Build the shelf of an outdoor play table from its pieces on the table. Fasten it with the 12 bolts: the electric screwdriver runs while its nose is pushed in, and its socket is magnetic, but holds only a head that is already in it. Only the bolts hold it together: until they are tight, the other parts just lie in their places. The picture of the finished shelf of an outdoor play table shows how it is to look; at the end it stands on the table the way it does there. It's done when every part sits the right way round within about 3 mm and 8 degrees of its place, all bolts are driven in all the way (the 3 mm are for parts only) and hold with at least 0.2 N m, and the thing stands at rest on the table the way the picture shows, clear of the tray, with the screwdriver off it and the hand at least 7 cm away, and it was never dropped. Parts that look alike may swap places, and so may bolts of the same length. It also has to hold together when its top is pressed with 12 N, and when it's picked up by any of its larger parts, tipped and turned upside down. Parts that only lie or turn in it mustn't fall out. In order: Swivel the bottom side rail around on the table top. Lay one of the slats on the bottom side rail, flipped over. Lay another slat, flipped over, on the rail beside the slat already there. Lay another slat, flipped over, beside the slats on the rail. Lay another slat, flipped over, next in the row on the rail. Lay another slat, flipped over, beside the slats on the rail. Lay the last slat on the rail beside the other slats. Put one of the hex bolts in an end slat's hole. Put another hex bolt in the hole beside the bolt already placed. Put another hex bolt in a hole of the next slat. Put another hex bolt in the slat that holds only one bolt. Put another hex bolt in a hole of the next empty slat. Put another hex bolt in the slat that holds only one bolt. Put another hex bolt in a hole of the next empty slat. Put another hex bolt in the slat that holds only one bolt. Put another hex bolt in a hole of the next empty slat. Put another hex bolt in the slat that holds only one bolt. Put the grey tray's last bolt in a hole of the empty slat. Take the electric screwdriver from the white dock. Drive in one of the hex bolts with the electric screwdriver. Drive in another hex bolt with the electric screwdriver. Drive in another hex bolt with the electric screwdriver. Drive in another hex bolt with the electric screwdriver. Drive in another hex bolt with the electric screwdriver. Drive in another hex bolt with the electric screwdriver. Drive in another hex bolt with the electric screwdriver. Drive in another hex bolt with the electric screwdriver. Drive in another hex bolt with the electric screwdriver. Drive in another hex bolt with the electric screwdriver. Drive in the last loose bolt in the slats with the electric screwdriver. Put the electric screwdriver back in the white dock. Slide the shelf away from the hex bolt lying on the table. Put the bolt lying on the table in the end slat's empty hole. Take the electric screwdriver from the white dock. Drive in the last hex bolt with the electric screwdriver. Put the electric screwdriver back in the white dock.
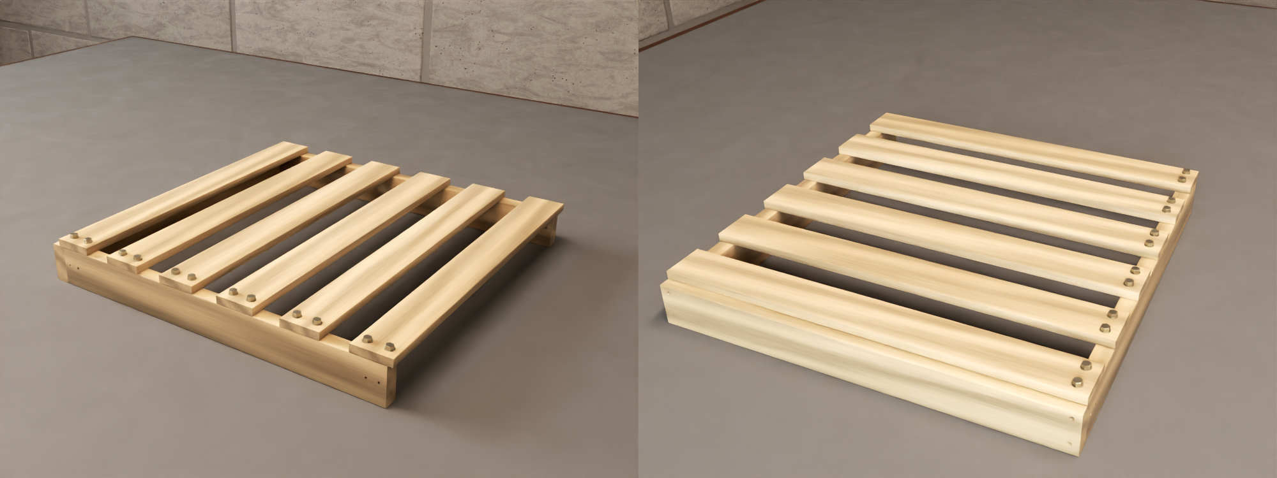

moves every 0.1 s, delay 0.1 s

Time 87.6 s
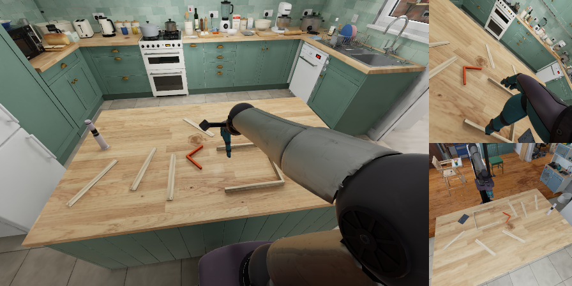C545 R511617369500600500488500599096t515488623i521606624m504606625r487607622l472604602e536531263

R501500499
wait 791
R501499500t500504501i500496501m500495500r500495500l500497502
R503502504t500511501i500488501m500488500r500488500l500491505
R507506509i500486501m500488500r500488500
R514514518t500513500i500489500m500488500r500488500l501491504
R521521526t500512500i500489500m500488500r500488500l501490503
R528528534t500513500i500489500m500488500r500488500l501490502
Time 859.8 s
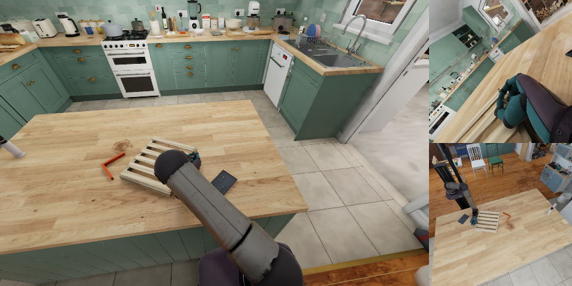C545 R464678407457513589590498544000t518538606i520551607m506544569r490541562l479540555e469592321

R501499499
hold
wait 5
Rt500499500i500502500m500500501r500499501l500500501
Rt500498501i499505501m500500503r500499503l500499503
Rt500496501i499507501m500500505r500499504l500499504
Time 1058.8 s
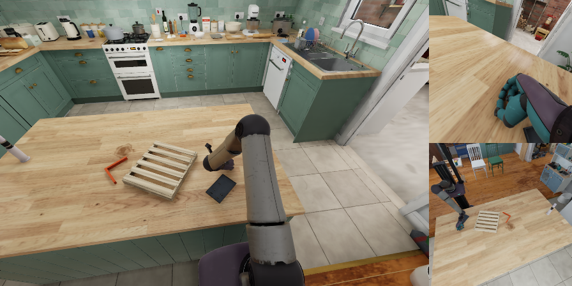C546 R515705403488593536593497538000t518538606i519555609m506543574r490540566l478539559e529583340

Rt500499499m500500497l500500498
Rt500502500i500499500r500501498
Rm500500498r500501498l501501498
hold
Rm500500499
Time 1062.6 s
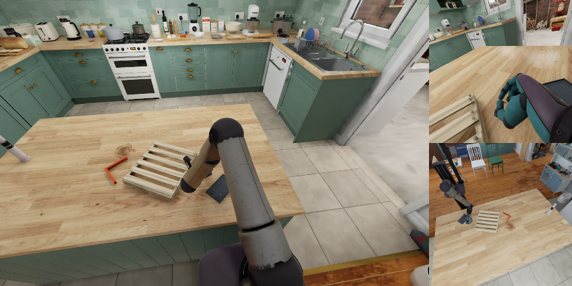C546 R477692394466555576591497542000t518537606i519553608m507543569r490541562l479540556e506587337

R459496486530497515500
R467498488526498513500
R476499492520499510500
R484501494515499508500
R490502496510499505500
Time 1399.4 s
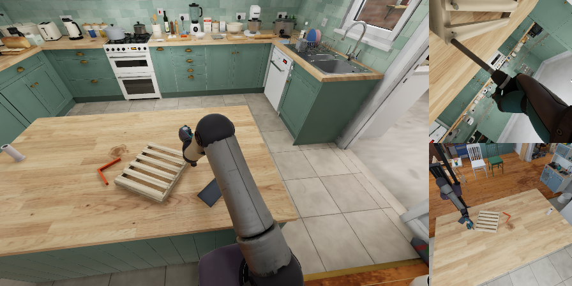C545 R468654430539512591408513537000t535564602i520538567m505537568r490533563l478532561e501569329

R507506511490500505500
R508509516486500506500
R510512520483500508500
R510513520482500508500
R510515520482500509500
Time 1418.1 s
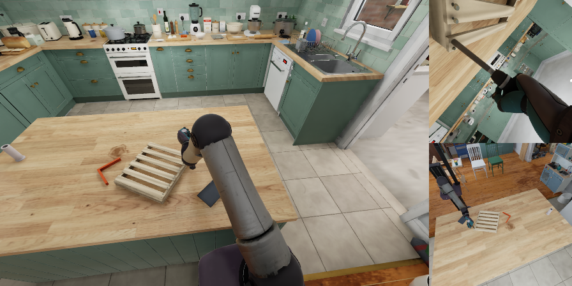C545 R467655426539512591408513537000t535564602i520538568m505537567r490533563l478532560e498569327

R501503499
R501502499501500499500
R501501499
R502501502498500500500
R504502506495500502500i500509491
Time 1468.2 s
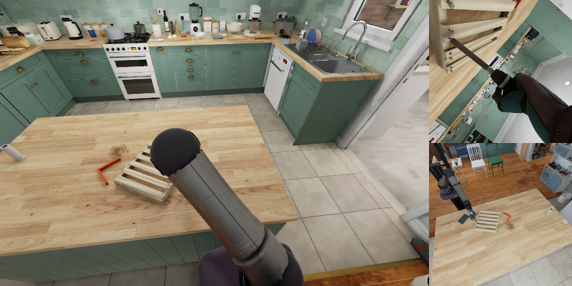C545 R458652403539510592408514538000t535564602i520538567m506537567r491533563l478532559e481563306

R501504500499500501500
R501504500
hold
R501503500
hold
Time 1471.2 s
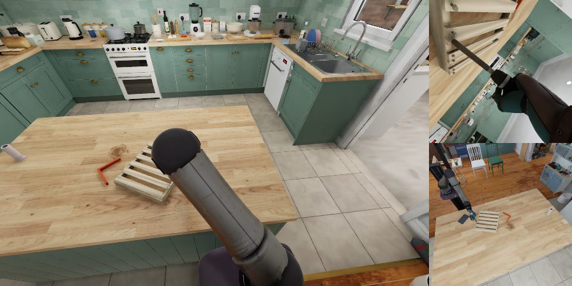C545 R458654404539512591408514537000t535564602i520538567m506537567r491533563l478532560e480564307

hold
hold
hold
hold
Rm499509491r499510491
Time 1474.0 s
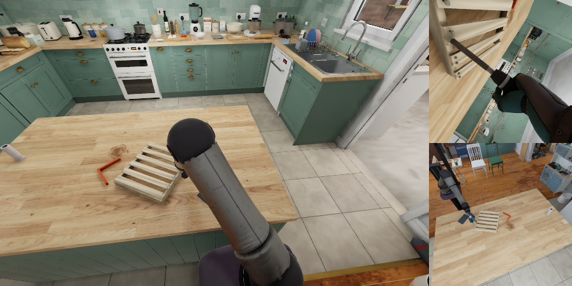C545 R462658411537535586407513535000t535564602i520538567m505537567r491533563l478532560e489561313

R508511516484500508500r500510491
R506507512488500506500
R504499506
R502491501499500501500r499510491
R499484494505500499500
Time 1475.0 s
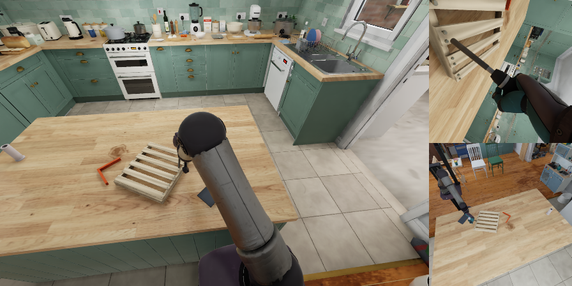C545 R462657412535542583406511533000t535564602i520538567m506537567r491533563l478532560e492558312

R490485471518501492500l499509487
R491488474516501493500
R493491479512500495500
R496494485508500496500
R498496492505500498500
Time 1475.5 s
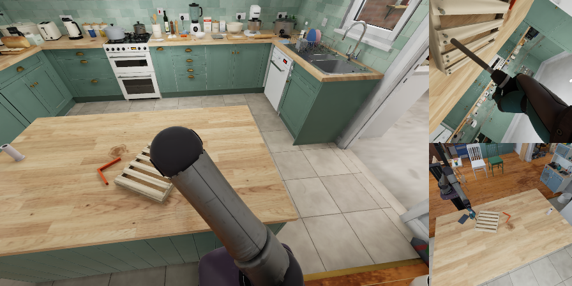C545 R457649400538514591408512537000t535564602i520538567m506537567r491533562l478531559e481559302

hold
Rl500510488
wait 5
Ri501509490
Rr499511492
hold
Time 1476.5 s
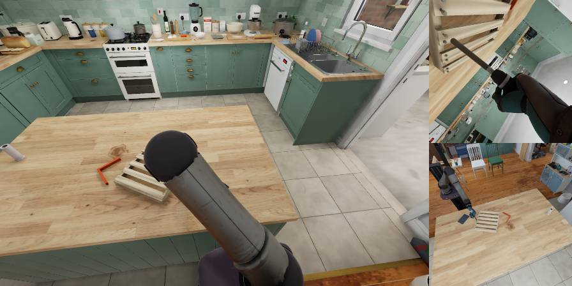C545 R457649399539510592408513537000t535564602i520538567m506537567r491533563l478532559e480560301

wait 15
Ri500509490
Rr498510491
hold
Rl500510489
hold
hold
hold
hold
hold
hold
Ri501508490r499510491
hold
Rl499510488
hold
R502499499
R502501499499500500500
R502502499
R501503499
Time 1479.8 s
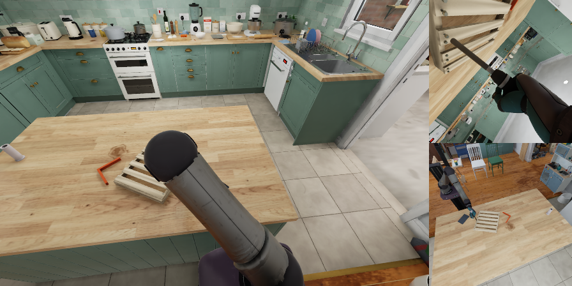C545 R457649399539511592408513537000t535564602i520538567m506537567r491533562l478532560e480560301

R501502499499500500500
Rr499510492
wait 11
Ri501508490
hold
hold
hold
Rl500510487
hold
hold
hold
Rr499510491
hold
hold
hold
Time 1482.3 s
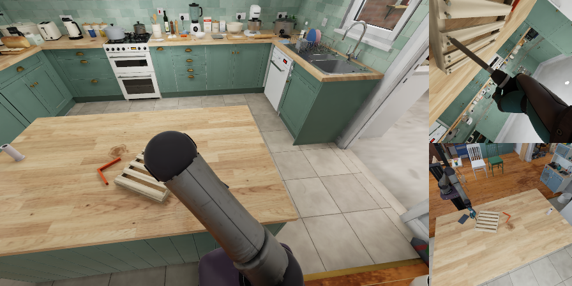C545 R457650399539511592408514537000t535564602i520538567m506537567r491533562l478532559e480561302

hold
Rl499510488
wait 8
Rl500510488
hold
R501501500r498510492
R500502500
R500503500
R501503500
R501503499
R501503499
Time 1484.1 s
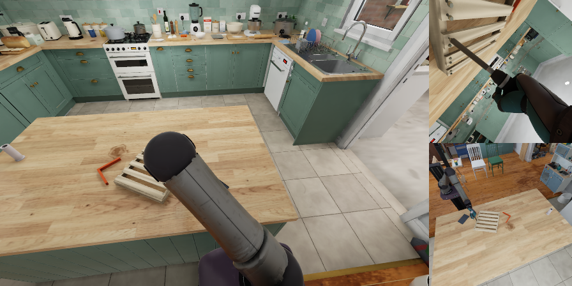C545 R457652399539511592408514537000t535564602i520538567m506537567r490533563l478532559e479562302

R501503499
R501503500
Rr499510492
R501503500m499510492
hold
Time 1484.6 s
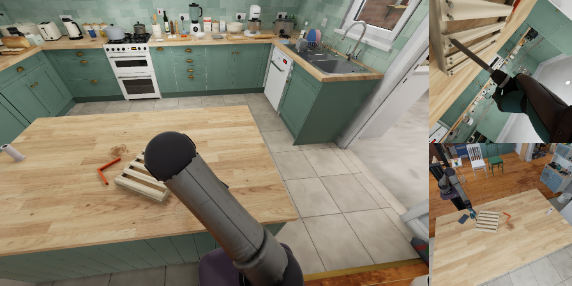C545 R457652400539512591408513537000t535564602i520538567m505537567r490533563l478532559e479562303

R502503499
hold
R501503498
R500503498
hold
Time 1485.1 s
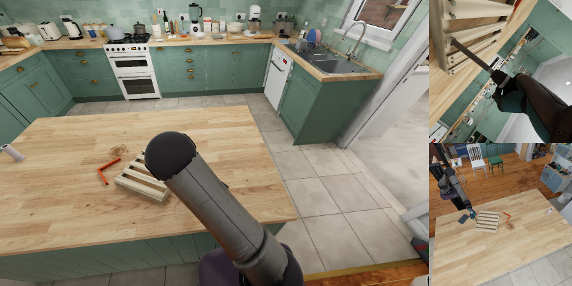C545 R457653400539512591408514537000t535564602i520538567m505537567r490533563l478532560e479562303

R501503499m500509492
Rl499510488
hold
R501503499r500510491
hold
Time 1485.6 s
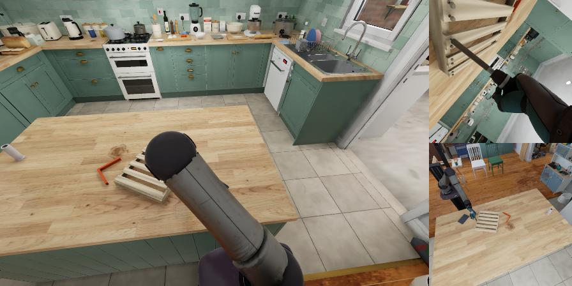C545 R457653400539512591408514537000t535564602i520538567m505537567r491533563l478532560e479562303

hold
Rm500509492
Ri500509490
R501503498r499510492
Rl500510488
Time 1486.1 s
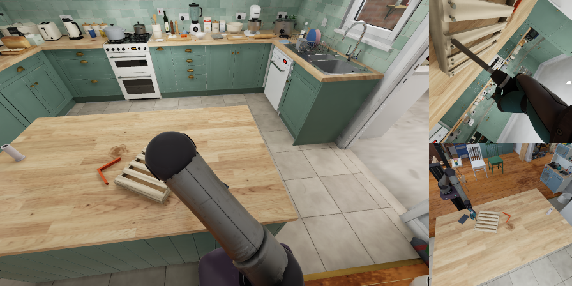C545 R457653400539513591408514537000t535564602i520538567m505537567r491533562l478532560e479562304

hold
R501503499
Rr498510492
R501503499
hold
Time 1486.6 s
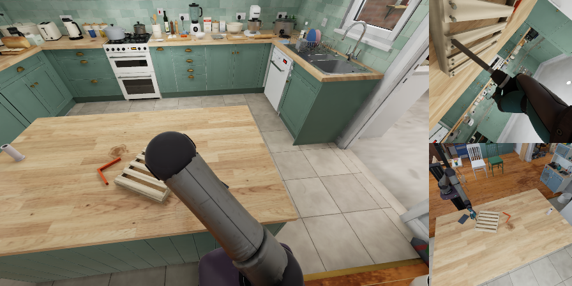C545 R457653400539513591408513537000t535564602i520538567m505537567r491533563l478532560e479563304

R501503499
Rr499510491
Ri501508490m501509491
R501503498
hold
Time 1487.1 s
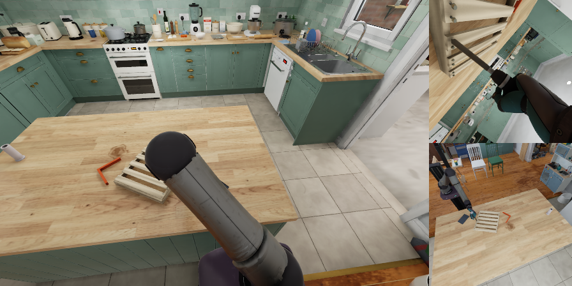C545 R457654400539513591408514537000t535564602i520538567m506537567r491533562l478532560e479563304

hold
R501504499
hold
R501503499m499509492
hold
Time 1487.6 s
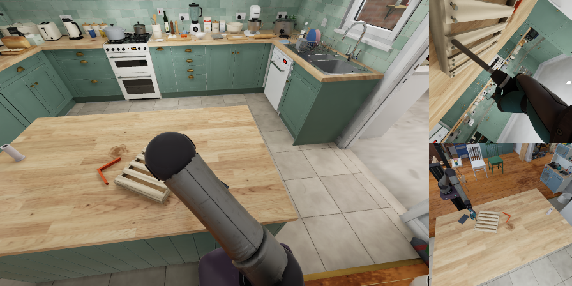C545 R457654400539513591408513537000t535564602i520538567m506537567r491533562l478532560e478563304

hold
R501503498
hold
hold
R501504499m500510492
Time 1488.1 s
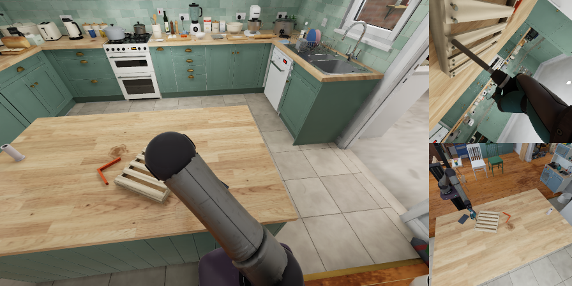C545 R457654400539512591408513537000t535564602i520538567m505537567r491533562l478532560e478563304

hold
R501503499
hold
hold
hold
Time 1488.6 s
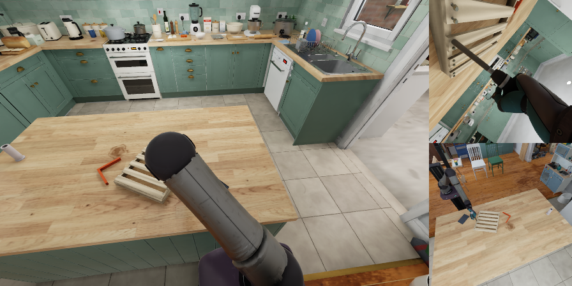C545 R457654400539513591408514537000t535564602i520538567m505537567r491533562l478532560e478563304

hold
hold
Ri501508490e471515476
hold
R500502498
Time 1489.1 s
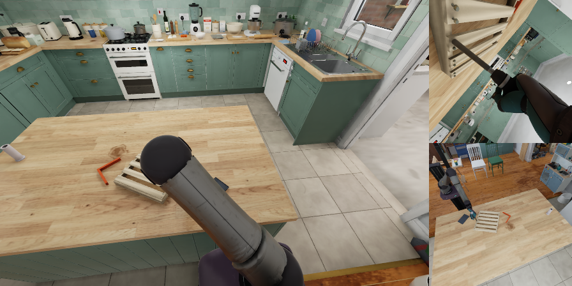C545 R457655400539513591408513537000t535564602i520538567m505537567r491533562l478532560e476564302

Rr499511492
R501503499
hold
hold
R501503499
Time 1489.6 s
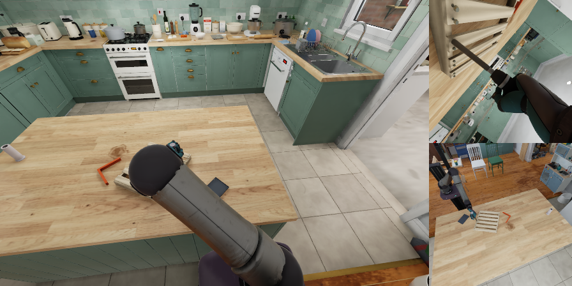C545 R457655400538513592408514537000t535564602i520538567m505537567r491533563l478532560e472566298

Rr499510491
hold
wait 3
R501501498m500509491
R501501500500500500500
R502501502498500501500
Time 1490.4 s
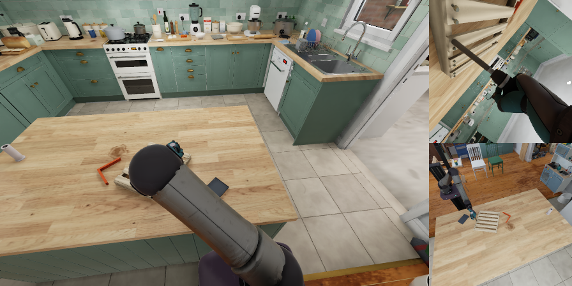C545 R457655400539513591408514537000t535564602i520538567m505537567r491533563l478532560e472566298

R504503508494500503500
R507506513489501505500
R509509518485501507500
R510512520482500508500
R510514521481500509500
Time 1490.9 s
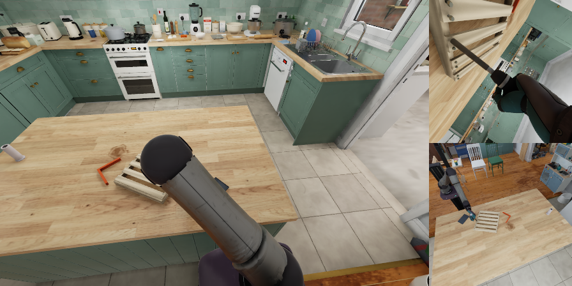C545 R460658407537532587407513535000t535564602i520538567m505537567r491533563l478532560e479562304

R510515521481500509500
R509513518483500508500
R508510515486500507500l499509487
R506504509491500505500r499510491
R503496504
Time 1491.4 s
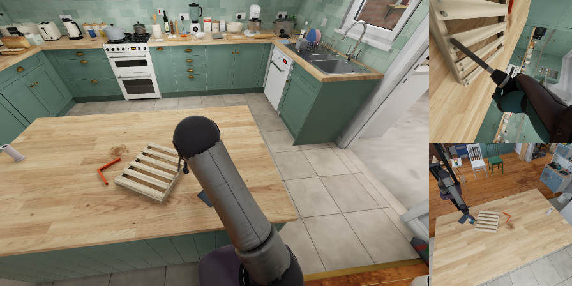C545 R463665414533556576406512532000t535564602i520538567m506537567r491533563l478532559e492561316

R500488496502500500500
R496483488508500497500
R492481479512500495500
R489479471516500494500
R488479466518501493500l500510488
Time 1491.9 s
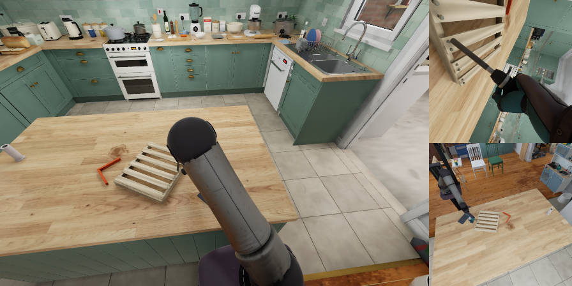C545 R461659410534547581406512532000t535564602i520538567m506537567r491533562l478531559e489559310

R487480463519501492500m500510492
R487483463519501492500
R488486465518501492500
R490489470515501494500
R493492478511501495500
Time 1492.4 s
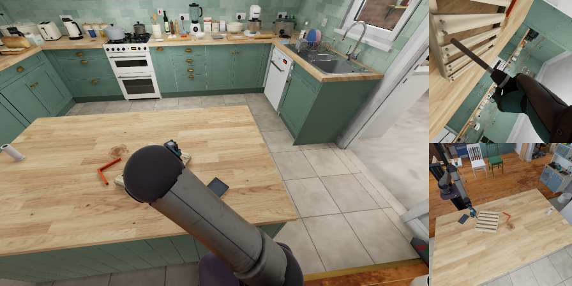C545 R455651395538519590408513536000t535564602i520538567m506537567r491533562l478532559e474560292

R496495486506500497500
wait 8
Rr498510492
hold
hold
Rl500510488
hold
Rm499510492
Ri500508490
hold
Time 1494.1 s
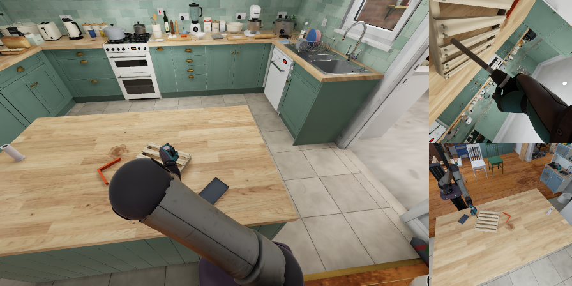C545 R453649390539510592408514537000t535564602i520538567m505537567r490533562l478532559e470562286

hold
Rr499510492
hold
hold
hold
Ri501508490
hold
hold
hold
Rm500510492
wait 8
Rr499510491
hold
hold
hold
hold
hold
hold
Rm500509492
Rl500510489
hold
hold
Rr499510492
hold
hold
hold
hold
Rl499510488
hold
hold
hold
hold
hold
hold
Ri501508489
R501501499
R501503500
R501504500
R502504500
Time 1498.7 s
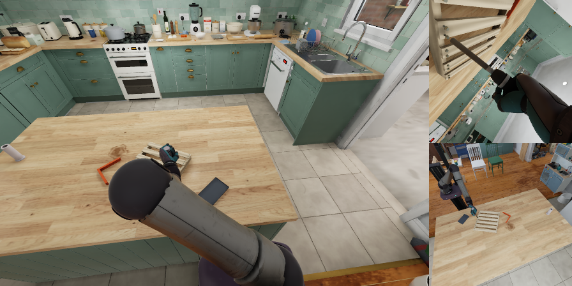C545 R453650391539510592408514537000t535564602i520538567m506537567r491533563l478532560e469563286

hold
hold
R501499499l500510488
hold
Ri500508490
hold
hold
hold
hold
hold
hold
Rr498510491
hold
hold
Ri501508490
hold
hold
hold
hold
hold
Rr499510492
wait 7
Rl499509487
hold
hold
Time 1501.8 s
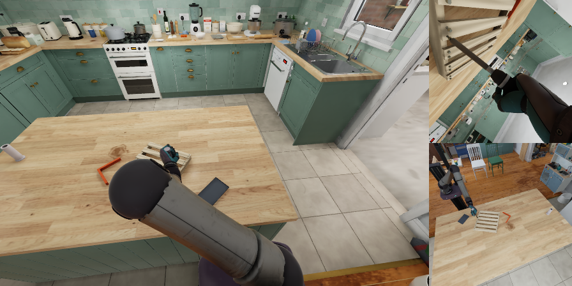C545 R453651391539510592408514537000t535564602i520538567m506537567r491533562l478532559e469564287

hold
hold
Rl500510488
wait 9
R501500499
R501501499
R500502499r499510491
R501503499
R501503499
hold
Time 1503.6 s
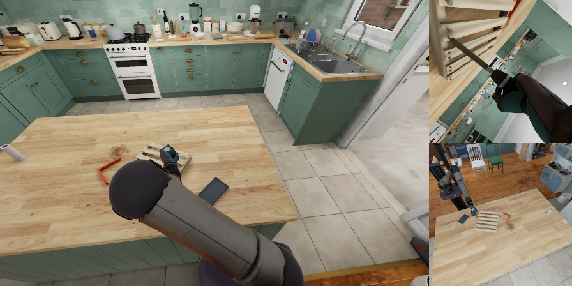C545 R453652391539511592408513537000t535564602i520538567m506537567r491533562l478532559e469565287

R501503499
R501503499
R501503499
Rl500510488
R502503500r499511492
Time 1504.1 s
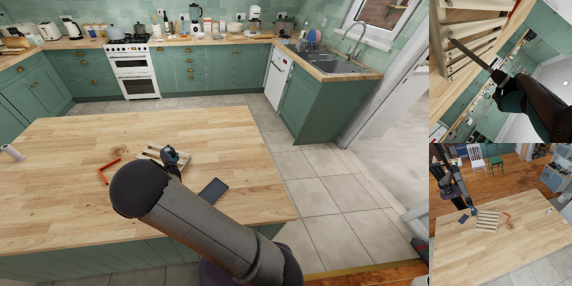C545 R453652391539511592408513537000t535564602i520538567m506537567r491533562l478532559e468565288

hold
hold
hold
R500504498
hold
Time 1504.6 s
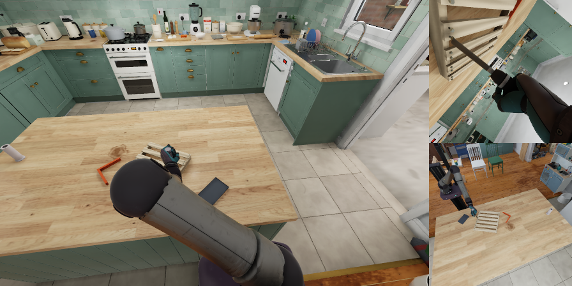C545 R454652391539511592408514537000t535564602i520538567m505537567r491533563l478532559e468565288

R500503498m499510493
hold
hold
R501503498
hold
